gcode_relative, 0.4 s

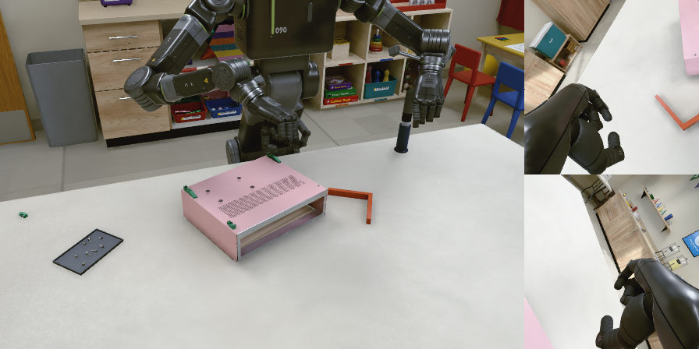R 502 -184 268, 37 3 -93, 63 72 27, 26, tips 16 18 107, 16 75 108, 7 43 74, -10 40 66, -21 39 60. L 441 210 252, 0 0 -100, -82 58 0, 8, tips 17 -30 106, 18 -64 108, 6 -43 74, -10 -41 66, -22 -39 59. Base. Camera 1395 -541 792, -81 27 -52, 32 95 0

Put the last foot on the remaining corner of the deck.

T1 G91 G1 X-33.3 Y-13.3 Z-9.9 A0.2 B12.2 C-6.2 S26.6
T2 G91 G1 X0.0 Y0.0 Z0.0 A0.0 B0.0 C0.0 S8.3
